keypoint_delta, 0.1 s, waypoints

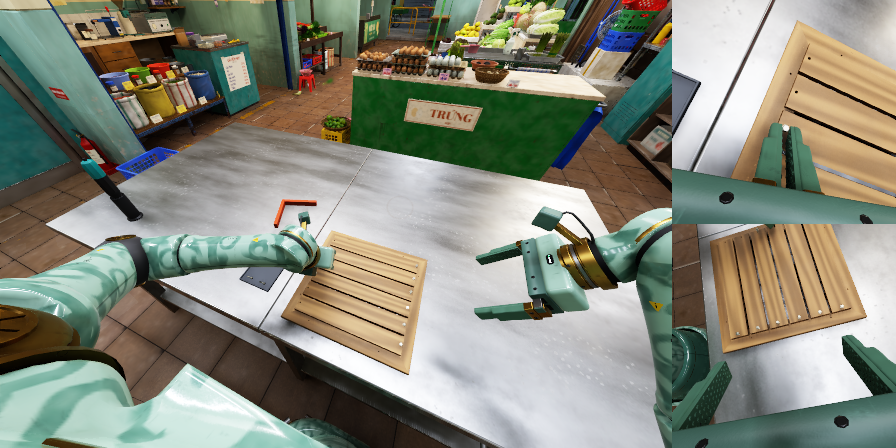R 272 370 209, -54 81 24, 42 1 91, 110. L -42 516 362, 19 86 48, 97 -9 -22, 6. Base. Head 23 46. Camera 562, 0 72 70, 100 0 0

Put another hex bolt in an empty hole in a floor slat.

R500500500 L499502501497501500508501497 B500500501 E501500
